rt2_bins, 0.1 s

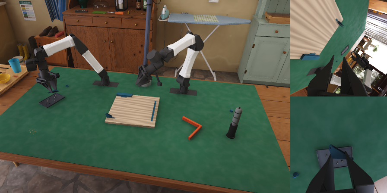R 368 -541 113, 18 9 -98, 95 -27 15, 32. L 324 19 195, 29 -75 -59, 41 -46 79, 22. Camera 1441 267 916, -80 -15 -58, -18 98 0

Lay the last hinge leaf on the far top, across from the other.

0 135 143 130 131 126 135 181 118 117 131 128 115 111 179
